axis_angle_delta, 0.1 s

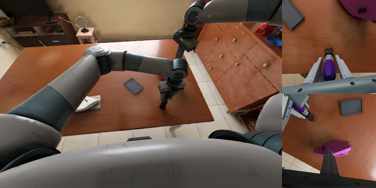R 604 -284 249, 0 0 -100, 92 39 0, 0. L 406 -196 130, -1 -1 -100, 14 -99 1, 46. Base. Camera 123 -9 704, 50 -5 -86, -9 -100 0

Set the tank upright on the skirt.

right position: 0.1 -0.1 -0.1; rotation: 0.13 0.13 -0.98 0.5
left position: 0.0 0.0 0.1; rotation: 0.49 -0.78 -0.38 0.1
base: 0.0 0.0 0.0
